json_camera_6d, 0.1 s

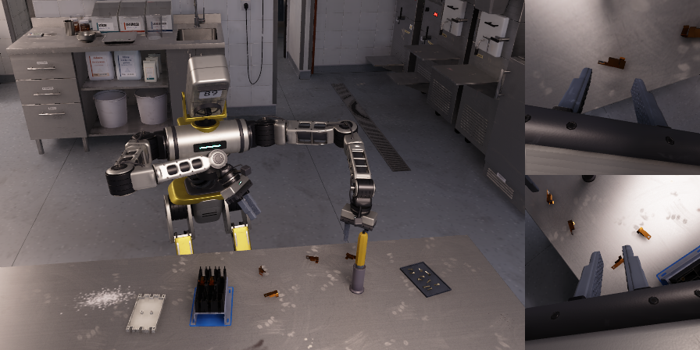R -26 121 1565, 57 81 12, -39 39 -84, 26. L 316 222 1686, -5 86 51, -88 -27 39, 52. Base. Camera 1864, 0 -87 -49
{"right": {"position": [-0.026, 0.121, 1.565], "rotation": [0.723, -0.434, -0.537, -0.385, 0.392, -0.835], "gripper": 0.026}, "left": {"position": [0.316, 0.222, 1.686], "rotation": [-0.472, 0.427, -0.771, -0.880, -0.275, 0.387], "gripper": 0.052}, "base": [0.000, 0.000, 0.000]}

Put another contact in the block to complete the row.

{"right": {"position": [-0.017, 0.123, 1.560], "rotation": [0.579, -0.286, -0.764, -0.575, 0.520, -0.631], "gripper": 0.026}, "left": {"position": [0.316, 0.222, 1.686], "rotation": [-0.474, 0.426, -0.771, -0.879, -0.275, 0.388], "gripper": 0.052}, "base": [0.000, 0.000, 0.000]}
